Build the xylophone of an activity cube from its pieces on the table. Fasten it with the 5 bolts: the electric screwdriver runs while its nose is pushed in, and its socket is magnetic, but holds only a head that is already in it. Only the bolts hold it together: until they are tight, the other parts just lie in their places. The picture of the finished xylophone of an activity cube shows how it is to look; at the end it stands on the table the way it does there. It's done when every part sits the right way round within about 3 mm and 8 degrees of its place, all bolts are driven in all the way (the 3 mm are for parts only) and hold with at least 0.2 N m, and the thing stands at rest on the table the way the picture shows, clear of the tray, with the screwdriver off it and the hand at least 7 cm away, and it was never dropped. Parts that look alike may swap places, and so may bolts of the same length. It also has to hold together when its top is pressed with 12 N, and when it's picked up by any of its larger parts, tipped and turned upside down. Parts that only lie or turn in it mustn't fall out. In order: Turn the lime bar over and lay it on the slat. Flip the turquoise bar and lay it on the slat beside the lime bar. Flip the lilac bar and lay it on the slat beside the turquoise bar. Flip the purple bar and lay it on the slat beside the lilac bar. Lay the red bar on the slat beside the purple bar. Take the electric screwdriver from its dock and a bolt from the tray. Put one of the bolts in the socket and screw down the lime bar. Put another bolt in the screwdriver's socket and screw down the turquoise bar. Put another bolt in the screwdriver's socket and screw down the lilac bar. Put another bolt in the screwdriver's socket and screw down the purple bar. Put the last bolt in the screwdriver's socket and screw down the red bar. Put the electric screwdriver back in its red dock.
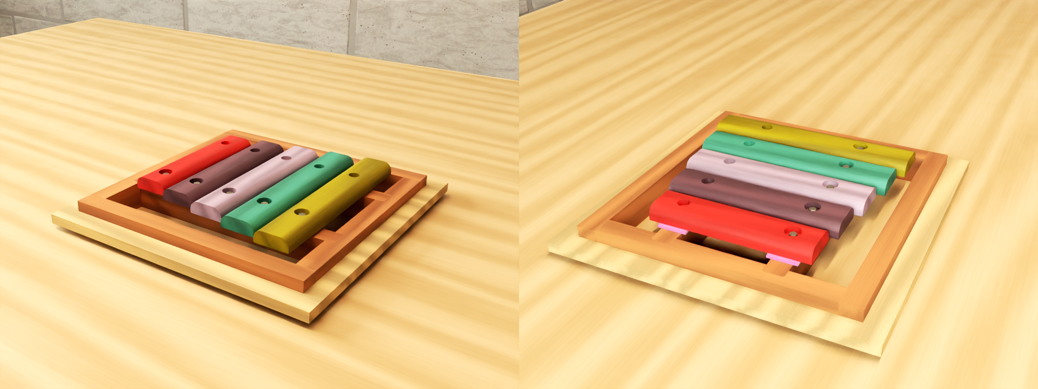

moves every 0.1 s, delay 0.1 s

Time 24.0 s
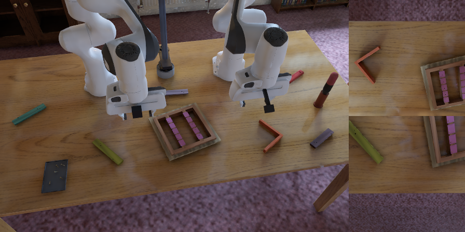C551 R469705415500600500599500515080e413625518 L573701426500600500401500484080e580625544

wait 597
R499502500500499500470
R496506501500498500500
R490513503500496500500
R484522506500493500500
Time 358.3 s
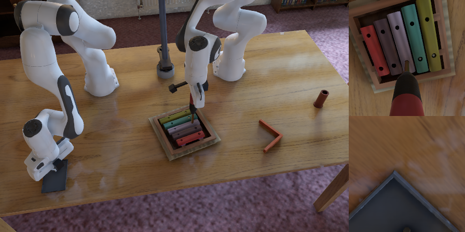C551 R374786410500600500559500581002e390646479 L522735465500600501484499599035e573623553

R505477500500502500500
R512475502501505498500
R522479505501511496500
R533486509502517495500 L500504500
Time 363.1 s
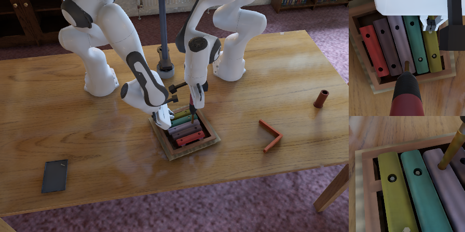C551 R500776475570571511516500401002e427638493 L522737465500600500484500599035e573623553

hold
hold
hold
hold
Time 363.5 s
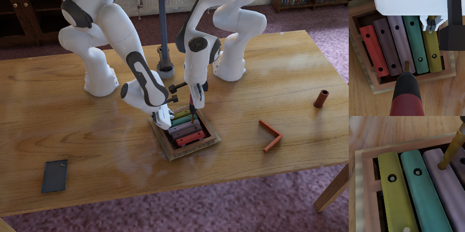C551 R500776475570571511516500401002e427638493 L522737465500600500484500599035e573623553

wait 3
L500501500
L500497500
L500493500
L500491501
L500486500
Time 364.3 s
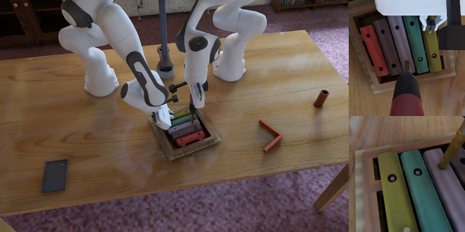C551 R500776475570571511516500401002e427638493 L522736465500600500484500599035e573623553

L499484499
L499478499
L500472500
R497498499 L500472500
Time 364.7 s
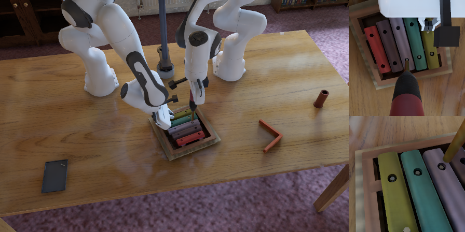C551 R500776475570571511516500401002e427638493 L522729465500600500484500599035e574623557

R493492499 L499476500
R488484496500500499500 L500479500
R483479494501500498500 L501478499
R480479488501500494500 L501479499
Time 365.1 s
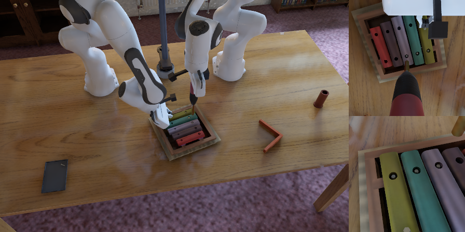C551 R497772474570570511515500401002e425635497 L522719465500600500484500599035e576622562

R479483482502500490500 L500479499
R475486473503500484500 L494483498
R470487467504500480500 L487487496
R465489464504500477500 L476490492
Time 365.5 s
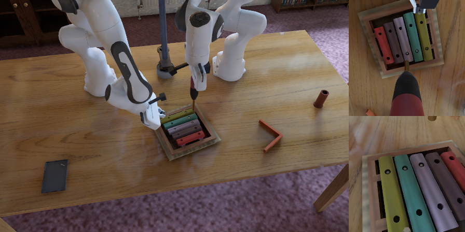C551 R488765467579560512515500401002e418631501 L522711465500600500484500599035e577622565

R462491464504500476500 L467490488
R462495467504500477500 L458491485
R465498472504500480500 L453491484
R473500480503500485500 L450493483
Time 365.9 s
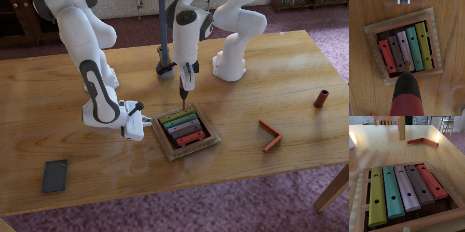C551 R473761452594531515516500401002e405636490 L509707460501600500484500599035e573623556

R481500486502501490500 L450495483
R490500493501501494500 L451497482
R496501497 L451499482
R500501499 L453500484
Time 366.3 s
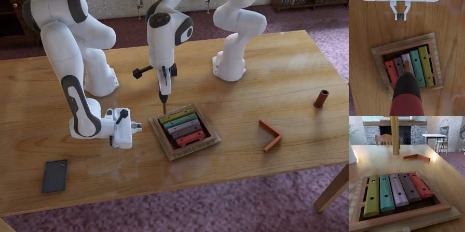C551 R465760446598515515515500401002e398642482 L488705453501600500484500599035e564627542

R500500499 L457501486
L465503489
L474505492
L483507495
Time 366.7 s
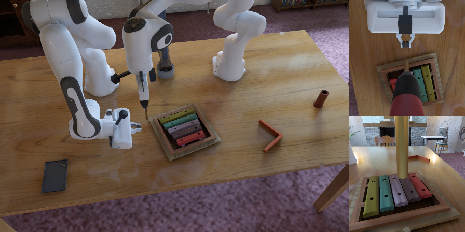C551 R464760446598515515515500401002e398642482 L469705447501600500484500599035e555634529

L489507498
L494505500
hold
hold
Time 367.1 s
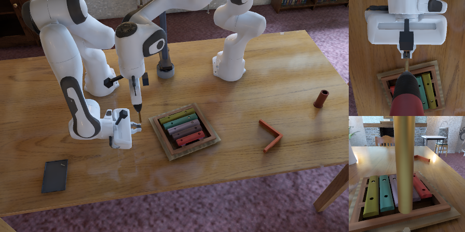C551 R464760446598515515515500401002e398642482 L464709446501600500484500599035e552638526

hold
hold
L500499500
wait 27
L500500500
L500504499
L500509499
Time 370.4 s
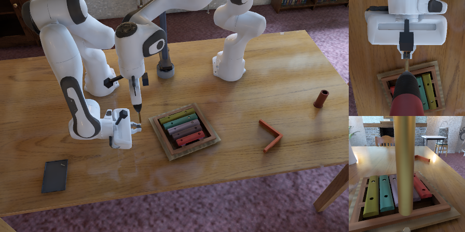C551 R464760446598515515515500401002e398642482 L464709446500600500484500599035e552637526

L500511499
L499509499
L499507500
L500506501
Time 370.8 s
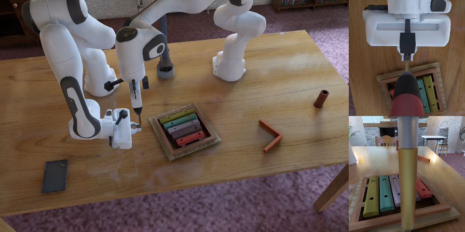C551 R464760446598515515515500401002e398642482 L464713445500600500484500599035e552638525

L500504500
R500499500 L501505499
L501506499
hold
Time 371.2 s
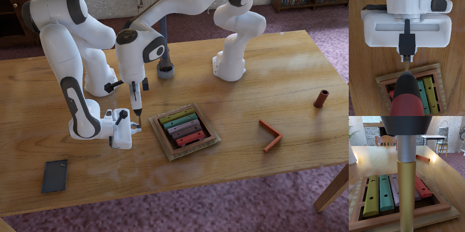C551 R464761446598515515515500401002e398643482 L464715445500600500484500599035e551639524

L500504500
hold
L500503500
L500501500
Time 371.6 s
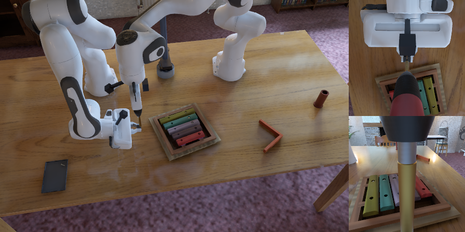C551 R464761446598515515515500401001e398643482 L464715445501600501484499599035e551639524

L501499500
L501499500
hold
L500500500
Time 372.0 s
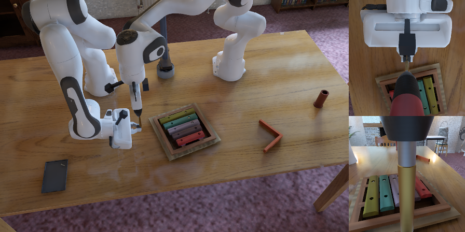C551 R464760446598515515515500401002e398642482 L464715445500600500484500599035e552639524

hold
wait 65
R500500500500500500514
hold
hold
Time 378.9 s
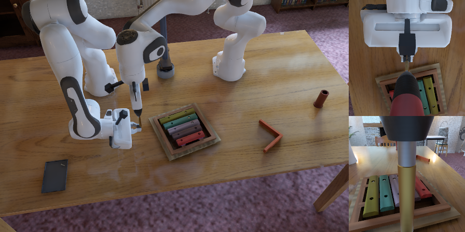C551 R464761446598515515515500401006e398642482 L464715445500600500484500599035e552639524

hold
hold
hold
hold
hold
